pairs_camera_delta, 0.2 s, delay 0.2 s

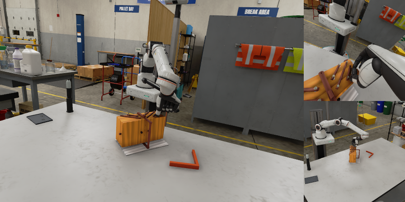R 42 79 974, -27 85 46, 46 -30 83, 0, tips 24 56 155, 26 78 157, 9 62 105, -14 57 94, -30 56 85. Base. Camera 503, 10 -95 -30

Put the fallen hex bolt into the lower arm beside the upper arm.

position x=+0 y=-5 z=-2 rotation rx=+0.1 ry=+0.0 rz=+0.0 grip=+1 thumb thumb_x=+0 thumb_y=+0 thumb_z=+0 index index_x=+0 index_y=-2 index_z=-1 middle middle_x=+0 middle_y=+0 middle_z=-3 ring ring_x=+0 ring_y=+0 ring_z=-2 little little_x=+0 little_y=+0 little_z=-2 | base forward=+0 left=+0 turn_left=+0.0
